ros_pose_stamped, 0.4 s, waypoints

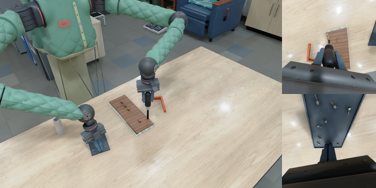R 766 -225 778, 37 1 -93, -2 100 0, 2. L 767 91 929, 0 0 -100, -50 -86 0, 32. Base. Camera 1422 -450 1693, -61 46 -65, 62 78 -2
right_pose: {position: {x: 0.7661, y: -0.2250, z: 0.7780}, orientation: {x: -0.010, y: 0.982, z: 0.002, w: 0.189}}
right_gripper: {position: 0.0017}
left_pose: {position: {x: 0.7675, y: 0.0913, z: 0.9291}, orientation: {x: 0.965, y: -0.261, z: 0.001, w: 0.002}}
left_gripper: {position: 0.0324}
base: {forward: 0.0000, left: 0.0000, turn_left: 0.000}

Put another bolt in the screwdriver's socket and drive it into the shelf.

right_pose: {position: {x: 0.7636, y: -0.2069, z: 0.8066}, orientation: {x: 0.080, y: 0.981, z: 0.036, w: 0.174}}
right_gripper: {position: 0.0003}
left_pose: {position: {x: 0.7810, y: 0.0913, z: 0.9316}, orientation: {x: 0.965, y: -0.261, z: -0.036, w: 0.012}}
left_gripper: {position: 0.0000}
base: {forward: 0.0000, left: -0.0004, turn_left: 0.000}
